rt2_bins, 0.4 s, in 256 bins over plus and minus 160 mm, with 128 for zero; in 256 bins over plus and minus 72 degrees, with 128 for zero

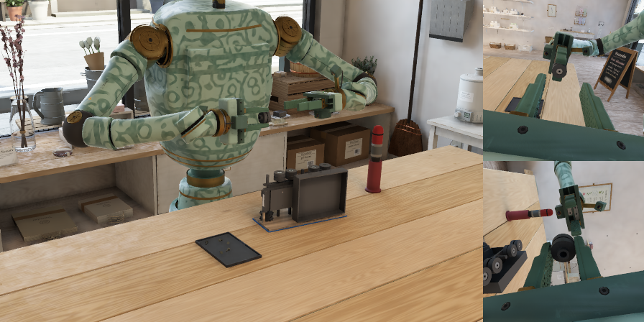R 407 -68 269, 1 100 -5, -13 5 99, 29. L 400 40 284, -1 -100 0, -99 1 -13, 46. Base. Camera 1655 -979 680, -78 53 -32, 56 83 1

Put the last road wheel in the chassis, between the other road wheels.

0 124 165 138 132 128 128 211 128 128 128 128 128 128 149 128 128 128
